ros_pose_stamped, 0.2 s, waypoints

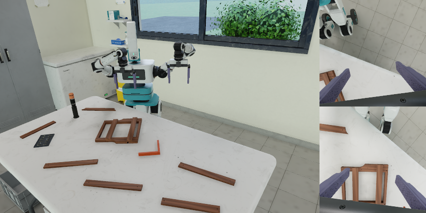R 446 17 274, 0 1 -100, 1 100 1, 128. L 382 406 296, 0 -1 -100, 0 100 -1, 128. Base. Camera 1988 509 875, -89 -14 -44, -14 99 -4
right_pose: {position: {x: 0.4464, y: 0.0174, z: 0.2737}, orientation: {x: 0.003, y: 1.000, z: 0.007, w: 0.000}}
right_gripper: {position: 0.1280}
left_pose: {position: {x: 0.3824, y: 0.4060, z: 0.2963}, orientation: {x: 0.000, y: -1.000, z: 0.003, w: 0.001}}
left_gripper: {position: 0.1280}
base: {forward: 0.0000, left: 0.0000, turn_left: 0.000}

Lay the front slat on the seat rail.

right_pose: {position: {x: 0.4975, y: -0.0268, z: 0.2891}, orientation: {x: 0.023, y: 0.997, z: 0.075, w: 0.013}}
right_gripper: {position: 0.0781}
left_pose: {position: {x: 0.3823, y: 0.4058, z: 0.2963}, orientation: {x: 0.003, y: -1.000, z: 0.003, w: 0.001}}
base: {forward: 0.0000, left: -0.0001, turn_left: 0.000}
